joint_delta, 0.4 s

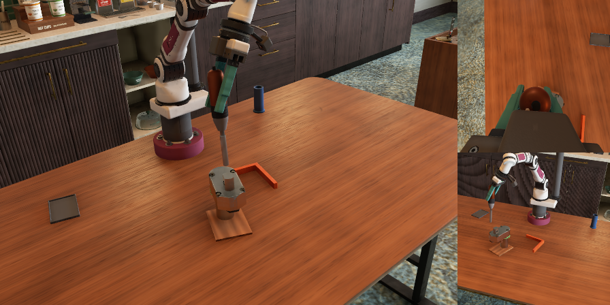R joints 8 38 43 -64 114 53, 483 -172 363, 2 -43 -90, -98 18 -11, 36. Camera 1208 -676 737, -70 52 -49, 61 79 -5

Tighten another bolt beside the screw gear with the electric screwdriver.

R467558420455577469464
